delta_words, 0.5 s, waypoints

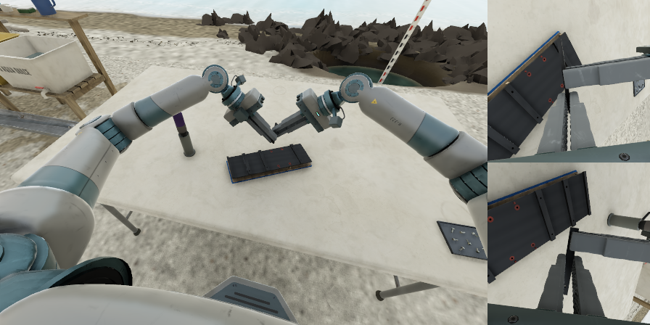R 118 436 505, -69 71 16, -68 -71 17, 11. L 96 437 475, 69 71 -17, 69 -71 -16, 5. Base. Head 14 50. Camera 1328, 0 77 64, 100 0 0

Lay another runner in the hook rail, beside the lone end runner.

R right 0 tipaway 0 close 11 L left 1 up 1 tipaway 0 open 21 B500500500 E499500
